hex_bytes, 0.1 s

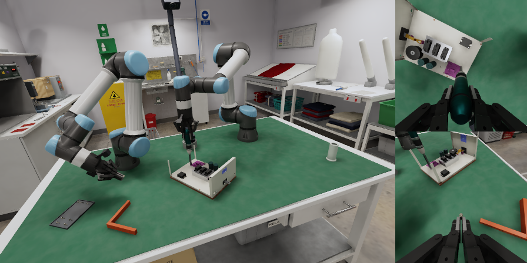R -400 480 710, 72 68 10, 6 8 -99, 2. L -86 390 909, 0 100 0, -96 0 27, 30. Camera 1360, -3 38 92, 100 8 0

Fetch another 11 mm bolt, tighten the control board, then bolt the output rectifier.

8727E686880E8AE7CFFFF801800800800800800C44
